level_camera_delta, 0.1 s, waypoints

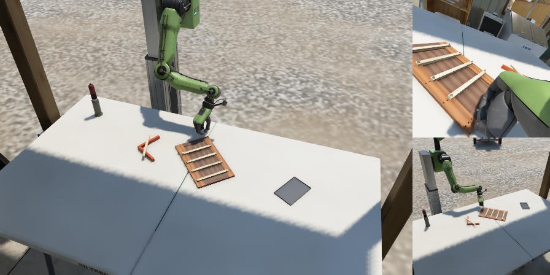R -22 1155 1382, 9 99 -15, -75 -3 -67, 0, tips 17 39 106, 19 52 108, 7 43 68, -10 41 60. Base. Camera 1197, -1 65 76, 100 1 0

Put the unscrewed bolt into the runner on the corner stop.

R514457496500475509500t501502499i501497498m500500501r500500501 B500500500
